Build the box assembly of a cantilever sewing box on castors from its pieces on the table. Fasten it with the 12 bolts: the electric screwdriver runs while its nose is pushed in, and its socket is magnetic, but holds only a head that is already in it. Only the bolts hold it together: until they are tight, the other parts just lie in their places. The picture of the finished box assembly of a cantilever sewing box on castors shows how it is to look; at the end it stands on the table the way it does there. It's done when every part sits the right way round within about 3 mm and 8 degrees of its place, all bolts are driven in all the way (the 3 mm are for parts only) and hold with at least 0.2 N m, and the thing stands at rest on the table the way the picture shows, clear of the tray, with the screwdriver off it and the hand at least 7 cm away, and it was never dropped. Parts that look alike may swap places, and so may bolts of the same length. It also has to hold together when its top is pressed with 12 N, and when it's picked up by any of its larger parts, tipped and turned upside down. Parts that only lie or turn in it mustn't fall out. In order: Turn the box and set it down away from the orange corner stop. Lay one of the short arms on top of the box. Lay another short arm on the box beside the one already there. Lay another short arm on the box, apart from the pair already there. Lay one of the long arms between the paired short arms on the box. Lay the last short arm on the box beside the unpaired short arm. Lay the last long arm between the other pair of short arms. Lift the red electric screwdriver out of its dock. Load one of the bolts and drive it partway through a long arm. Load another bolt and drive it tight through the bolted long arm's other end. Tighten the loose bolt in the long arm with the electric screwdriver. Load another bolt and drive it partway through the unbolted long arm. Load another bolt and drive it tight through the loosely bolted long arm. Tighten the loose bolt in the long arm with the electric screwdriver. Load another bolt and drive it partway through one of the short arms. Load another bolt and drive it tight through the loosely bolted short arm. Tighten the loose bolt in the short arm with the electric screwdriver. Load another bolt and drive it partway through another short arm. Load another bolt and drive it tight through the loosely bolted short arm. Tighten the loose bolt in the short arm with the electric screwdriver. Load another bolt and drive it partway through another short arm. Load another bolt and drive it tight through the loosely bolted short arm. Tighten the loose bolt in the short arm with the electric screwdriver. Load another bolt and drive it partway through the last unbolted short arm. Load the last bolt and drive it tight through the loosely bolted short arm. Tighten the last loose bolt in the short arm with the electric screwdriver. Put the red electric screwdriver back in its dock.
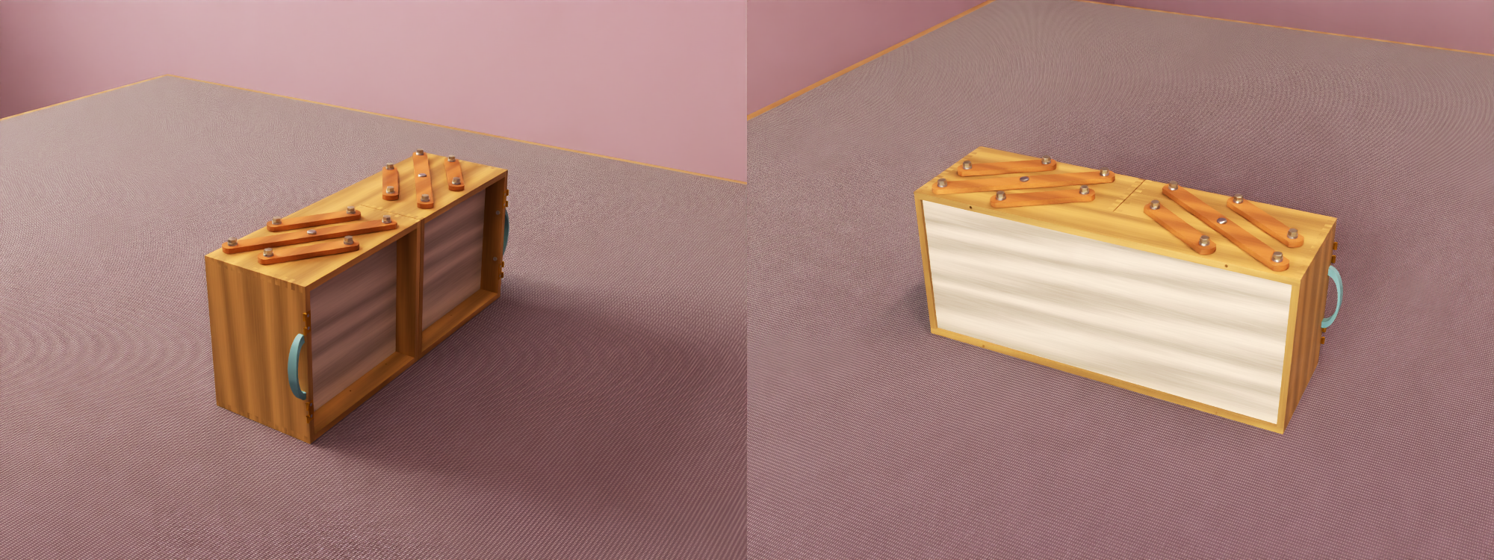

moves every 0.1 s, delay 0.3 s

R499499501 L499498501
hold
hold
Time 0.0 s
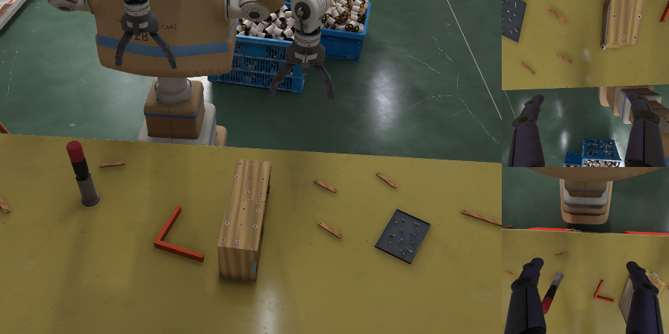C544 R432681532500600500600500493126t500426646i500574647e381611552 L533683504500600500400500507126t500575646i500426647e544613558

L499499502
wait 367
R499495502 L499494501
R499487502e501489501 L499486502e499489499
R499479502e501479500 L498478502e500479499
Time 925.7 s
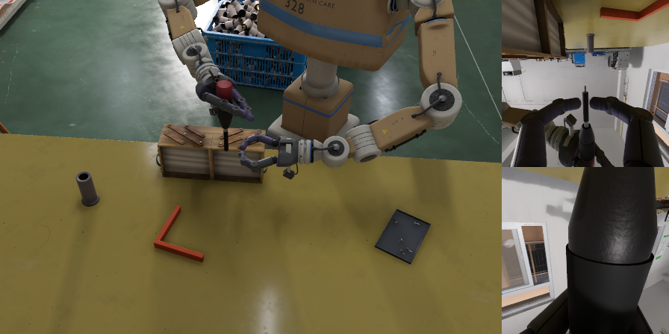C544 R491667459539500408592500539000t500524642i500531657e450662578 L494705476401509507493502400011t500514630i500486631e614679488

R470507527t510533466i491438477e483498524 L474485538500489484500
R470508527501499500500t510533466i491438477 L474493538500488485500
R470507527500498500500t510533466i491438477 L476500537500488485500
R474507524t510533466i491438477 L481504530500490488500e449490514
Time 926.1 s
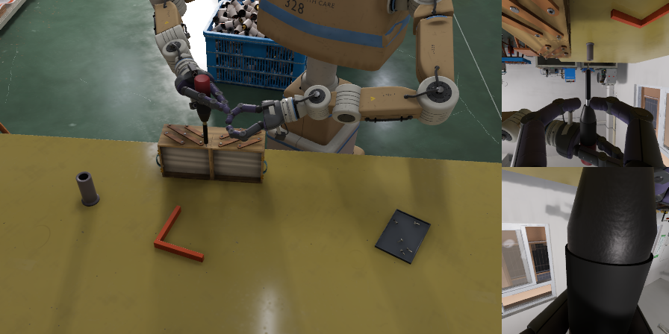C544 R478670470540500408592500540000t500524642i500531657e441664589 L485697490405530493509503400011t500514630i500486631e609673485

R478507520t510533466i491438477 L486504522500492491500
R485506514t510533466i491438477 L492503514500495494500
R492505508501499501500t510533466i491438477 L497501507
R497505504t510533466i491438477 L500500502500499499500
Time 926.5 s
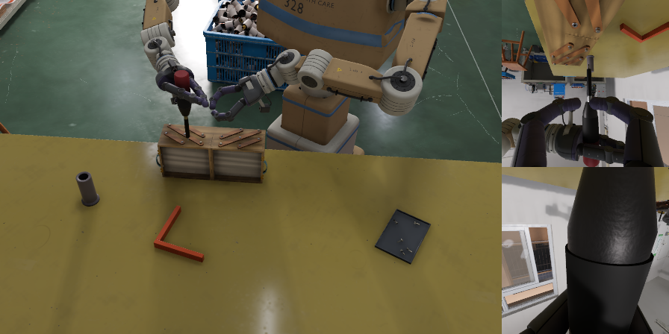C544 R465674480542499409591500542000t500524642i500531657e435664600 L475698503414547479524501403011t500514630i500486631e589669488

R501503502t510533466i491438477
R502501501t510533466i491438477 L502499501
Rt510533466i491438477
Rt510533466i491438477
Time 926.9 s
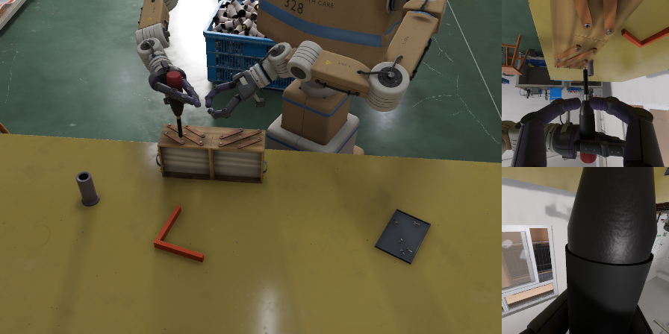C544 R461677483542500409591500542000t500524642i500531657e434665603 L473699506417550476528500404011t500514630i500486631e582668491

Rt510533466i491438477
Rt510533466i491438477
Rt510533466i491438477
Rt510533466i491438477
Rt510533466i491438477
Rt510533466i491438477
Rt510533466i491438477
Rt510533466i491438477
Rt510533466i491438477
Rt510533466i491438477
Rt510533466i491438477
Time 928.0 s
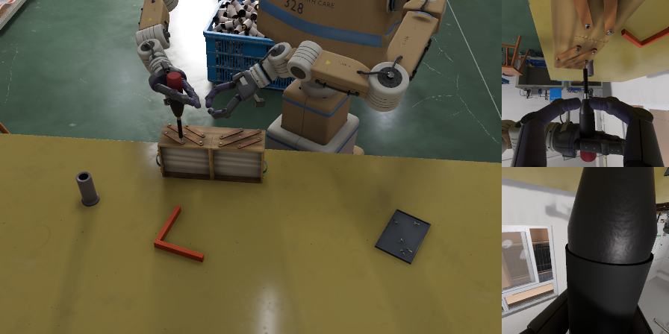C544 R461677483542500409591500542000t500524642i500531657e434666604 L473699506417550476527500404011t500514630i500486631e581668491

Rt510533466i491438477
Rt510533466i491438477
Rt510533466i491438477
Rt510533466i491438477
Rt510533466i491438477
Rt510533466i491438477
Rt510533466i491438477
Rt510533466i491438477
Rt510533466i491438477
Rt510533466i491438477
Rt510533466i491438477
Rt510533466i491438477
Rt510533466i491438477
Rt510533466i491438477
Rt510533466i491438477
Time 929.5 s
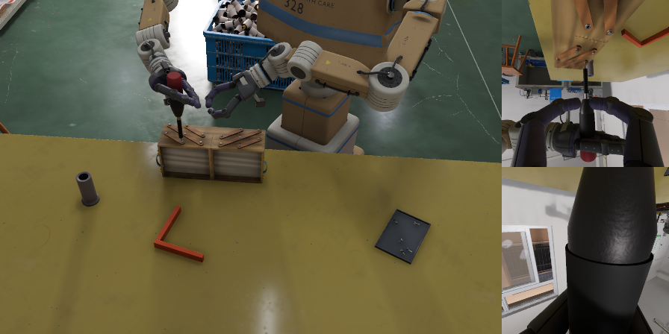C544 R461677483542500409591500542000t500524642i500531657e434666604 L473699506417550476527500404011t500514630i500486631e581668491

Rt510533466i491438477
Rt510533466i491438477
Rt510533466i491438477
Rt510533466i491438477
R502499500t510533466i491438477
R503499500t510533466i491438477
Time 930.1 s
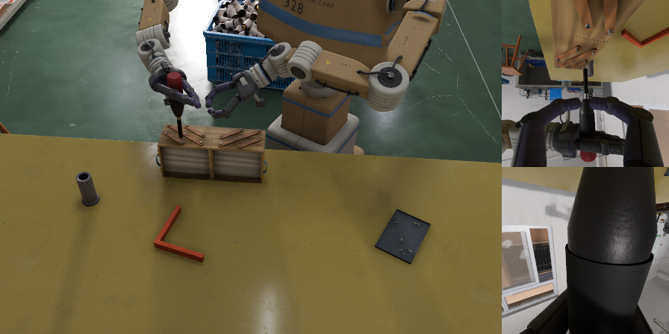C544 R461677483542500409591500542000t500524642i500531657e434666604 L473699506417550476527500404011t500514630i500486631e581668491

Rt510533466i491438477
R503499501t510533466i490438477
R502500501t510533466i490438477
Rt510533466i490438477
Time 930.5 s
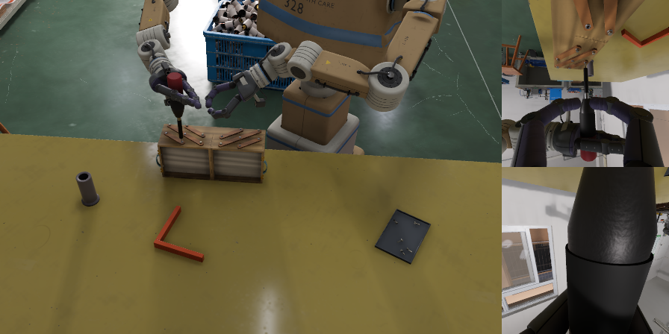C544 R462678483542500409591500542000t500524642i500531657e434666603 L473699506417550476527500404011t500514630i500486631e581668491

R501499500t510533466i490438477
R502499500t510533466i490438477
Rt510533466i490438477
R502498501t510533466i490438477
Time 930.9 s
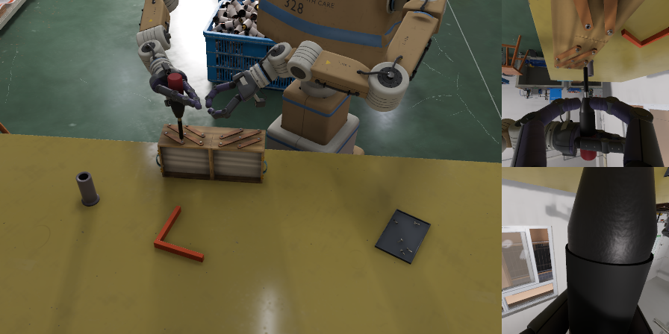C544 R462678483542499409591500542000t500524642i500531657e434666603 L473699506417550476527500404011t500514630i500486631e581668491

Rt510533466i490438477
Rt510533466i490438477
Rt510533466i490438477
Rt510533466i490438477
Rt510533466i490438477
Rt510533466i490438477
Rt510533466i490438477
Rt510533466i490438477
Rt510533466i490438477
Rt510533466i490438477
Rt510533466i490438477
Rt510533466i490438477
Rt510533466i490438477
Rt510533466i490438477
Rt510533466i490438477
Rt510533466i490438477
Rt510533466i490438477
Rt510533466i490438477
Rt510533466i490438477
Rt510533466i490438477
Rt510533466i490438477
Rt510533466i490438477
R502499501t510533466i490438477
R503500501t510533466i490438477
Rt510533466i490438477
R503499501t510533466i490438477
